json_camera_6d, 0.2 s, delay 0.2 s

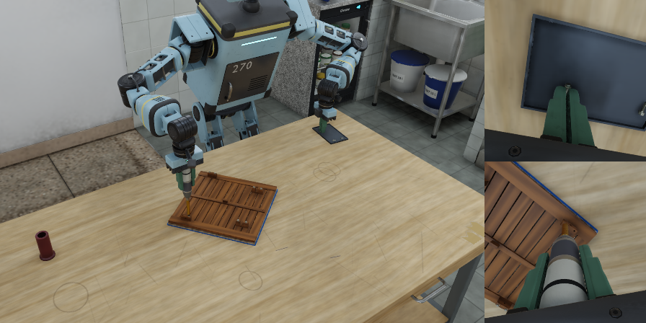R -183 73 1580, -1 83 56, -82 31 -48, 31. L 365 -146 2202, -3 82 57, 45 52 -73, 2. Base. Camera 1143, 3 -82 -57
{"right": {"position": [-0.183, 0.073, 1.580], "rotation": [0.572, 0.462, -0.678, -0.821, 0.315, -0.477], "gripper": 0.031}, "left": {"position": [0.365, -0.146, 2.202], "rotation": [0.891, -0.238, 0.387, 0.454, 0.517, -0.726], "gripper": 0.002}, "base": [0.000, 0.000, 0.000]}

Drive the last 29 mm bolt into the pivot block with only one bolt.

{"right": {"position": [-0.174, 0.048, 1.568], "rotation": [0.571, 0.462, -0.678, -0.821, 0.315, -0.477], "gripper": 0.001}, "left": {"position": [0.361, -0.164, 2.181], "rotation": [0.922, -0.170, 0.347, 0.383, 0.522, -0.762], "gripper": 0.000}, "base": [0.000, 0.000, 0.000]}
